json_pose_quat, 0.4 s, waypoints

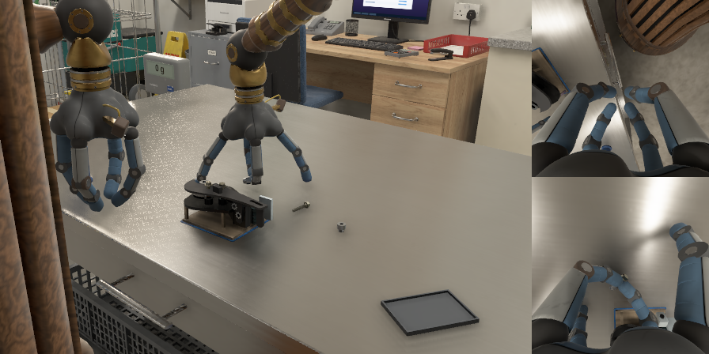R 719 -183 18, 1 -5 -100, -95 -30 0, 0, tips 0 -8 161, 116 0 177, 0 8 162, -120 0 175. L 404 16 108, 0 0 -100, -100 3 0, 29, tips 0 24 179, 24 0 179, 0 -24 179, -23 1 179. Base. Camera -404 -375 488, 92 14 -37, 15 -99 1
{"right": {"position": [0.719, -0.183, 0.018], "rotation": [0.017, 0.807, -0.590, 0.021], "gripper": 0.000, "thumb": [0.000, -0.008, 0.161], "index": [0.116, 0.000, 0.177], "middle": [0.000, 0.008, 0.162], "ring": [-0.120, 0.000, 0.175]}, "left": {"position": [0.404, 0.016, 0.108], "rotation": [0.000, 0.697, -0.717, -0.001], "gripper": 0.029, "thumb": [0.000, 0.024, 0.179], "index": [0.024, 0.000, 0.179], "middle": [0.000, -0.024, 0.179], "ring": [-0.023, 0.001, 0.179]}, "base": [0.000, 0.000, 0.000]}

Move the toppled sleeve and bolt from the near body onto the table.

{"right": {"position": [0.719, -0.182, 0.054], "rotation": [0.021, 0.807, -0.590, 0.025], "gripper": 0.001, "thumb": [0.000, 0.004, 0.151], "middle": [0.000, -0.012, 0.143], "ring": [-0.116, 0.000, 0.177]}, "left": {"gripper": 0.028, "ring": [-0.024, 0.000, 0.179]}, "base": [0.000, 0.000, -0.001]}
